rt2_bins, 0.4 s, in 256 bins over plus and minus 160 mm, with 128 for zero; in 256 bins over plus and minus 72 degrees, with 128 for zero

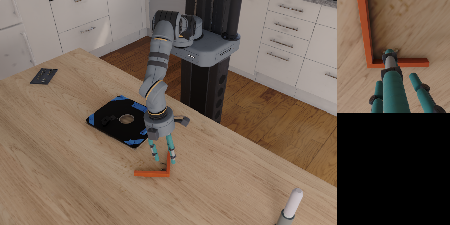R 580 339 819, -7 12 -99, -13 -99 -11, 59. Base. Camera 1125 856 1651, -56 -52 -64, -68 74 0

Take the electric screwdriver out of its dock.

0 118 151 152 164 130 158 112 128 128 128
